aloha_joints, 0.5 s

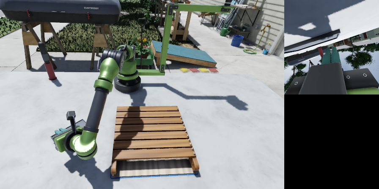R joints 9 68 -7 59 -84 114 -75, 415 -265 45, -61 -67 -43, 69 -72 14, 6. Camera 838 10 551, -80 8 -60, 7 100 5
[0.153, 1.195, -0.122, 1.036, -1.468, 1.992, -1.302, 0.06]

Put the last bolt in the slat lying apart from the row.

[0.084, 0.980, 0.011, 1.189, -1.317, 2.106, -1.176, 0.00]
